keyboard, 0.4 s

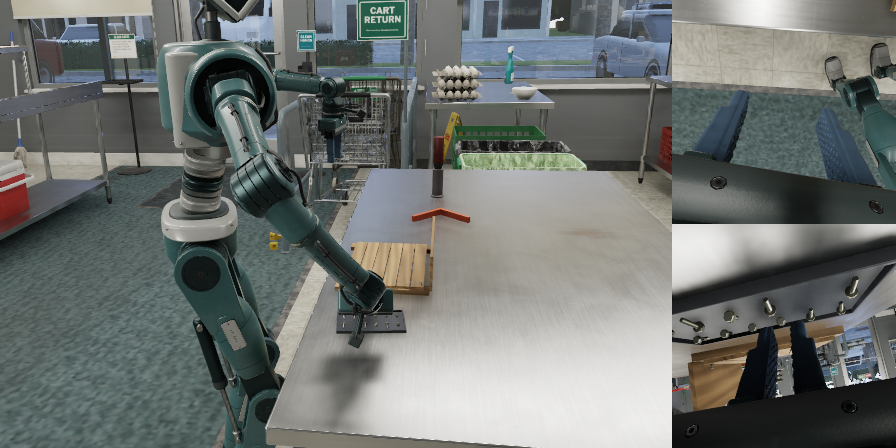R 50 608 1221, 3 60 80, -100 0 4, 13. L -14 401 1858, 0 100 0, -31 -1 -95, 56. Base. Camera 631, -1 32 95, 100 2 0

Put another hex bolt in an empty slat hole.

R> f5
